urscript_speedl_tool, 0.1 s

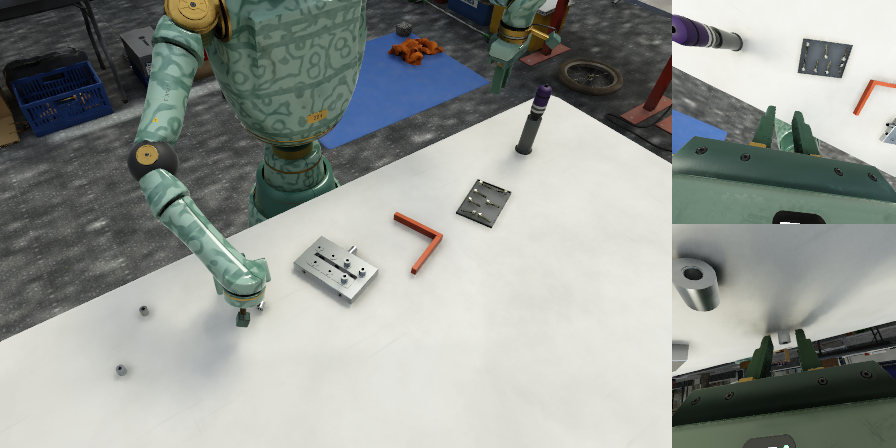R -215 892 670, -23 71 67, -95 0 -32, 32. L 391 644 1037, 0 100 1, -63 1 -78, 24. Base. Camera 911, 0 74 67, 100 0 0

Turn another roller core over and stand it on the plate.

speedl(in_tool([0.004, 0.003, 0.004, 0.00, 0.00, 0.00]), a=5) # right
rq_move(180) # right
speedl(in_tool([0.000, 0.000, 0.000, 0.00, 0.00, 0.00]), a=5) # left
rq_move(199) # left
set_base([0.000, 0.000, 0.00])
